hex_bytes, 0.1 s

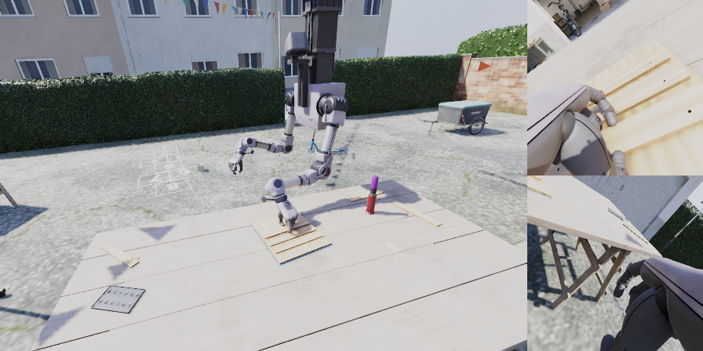R -216 666 1531, -6 98 -16, -50 -17 -85, 32, tips 15 14 110, 24 78 111, 5 44 74, -11 40 66, -27 37 59. L 76 721 954, -2 100 0, -56 -1 83, 19, tips 15 -24 109, 23 -70 109, 5 -45 63, -12 -43 56, -28 -40 51. Base. Camera 734, -2 41 91, 100 5 0

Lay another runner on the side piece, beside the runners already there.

800800800800800800AA0800800800800800800800800800800800800800800800800800800800800800D6E7F98408138067C0814800800800800800800800800800800800800
